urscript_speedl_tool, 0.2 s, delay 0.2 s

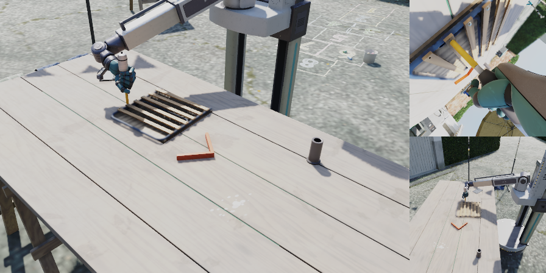R -303 725 1398, 11 12 -99, 94 31 14, 0, tips 36 66 101, 19 31 73, 6 29 74, -8 26 69, -21 27 70. Base. Camera 853, 1 56 83, 100 -1 0

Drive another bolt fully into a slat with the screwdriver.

speedl(in_tool([0.002, -0.014, 0.016, 0.00, 0.00, 0.00]), a=5)
rq_move(255)
set_thumb([0.000, 0.000, 0.000])
set_index([0.000, 0.000, 0.000])
set_middle([0.000, 0.000, 0.000])
set_ring([0.000, 0.000, 0.000])
set_little([0.000, 0.000, 0.000])
set_base([0.000, 0.000, 0.00])
